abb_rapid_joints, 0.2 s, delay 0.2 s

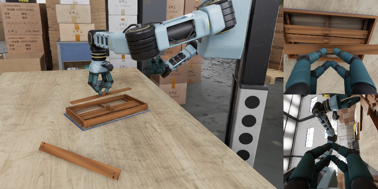R joints 9 55 -56 111 0 50 -130, 326 -35 186, 13 93 34, -16 36 -92, 0, tips 19 -4 131, 19 7 131, -19 6 131, -19 -4 131. L joints 70 36 -77 85 -106 89 101, 522 169 98, 0 0 -100, 59 81 0, 12, tips 19 12 131, 19 -16 130, -19 -5 130, -19 5 130. Torso joints 679. Base. Camera 155 1079 411, 19 -93 -32, -98 -20 2
T_ROB_R: MoveAbsJ [8.8,55.5,-56.4,111.5,0.4,49.8,-130.5], vmax, fine, tool0;
T_ROB_R: g_MoveTo 0.0;
T_ROB_R: Set_thumb [18.6,-3.7,130.6];
T_ROB_R: Set_index [18.6,6.5,131.2];
T_ROB_R: Set_middle [-18.6,5.8,130.7];
T_ROB_R: Set_ring [-18.6,-4.5,130.8];
T_ROB_L: MoveAbsJ [69.9,36.1,-77.4,85.4,-106.2,89.1,101.3], vmax, fine, tool0;
T_ROB_L: g_MoveTo 11.6;
T_ROB_L: Set_thumb [18.6,11.8,130.5];
T_ROB_L: Set_index [18.6,-16.0,130.3];
T_ROB_L: Set_middle [-18.6,-5.4,129.8];
T_ROB_L: Set_ring [-18.6,4.9,129.8];
Set_torso [679.2];
Set_base [0.0,0.0,0.0];

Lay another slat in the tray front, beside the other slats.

T_ROB_R: MoveAbsJ [8.8,55.4,-56.4,111.4,0.5,49.8,-130.4], vmax, fine, tool0;
T_ROB_R: Set_thumb [18.6,10.9,122.2];
T_ROB_R: Set_index [18.6,-16.8,117.6];
T_ROB_R: Set_middle [-18.6,-16.2,118.0];
T_ROB_R: Set_ring [-18.6,17.2,117.2];
T_ROB_L: MoveAbsJ [69.9,36.2,-77.4,85.4,-106.1,89.1,101.2], vmax, fine, tool0;
T_ROB_L: g_MoveTo 0.0;
T_ROB_L: Set_thumb [18.6,-1.4,125.1];
T_ROB_L: Set_index [18.6,6.7,119.5];
T_ROB_L: Set_middle [-18.6,13.4,119.1];
T_ROB_L: Set_ring [-18.6,-13.8,118.6];
Set_base [-3.1,3.9,-3.8];
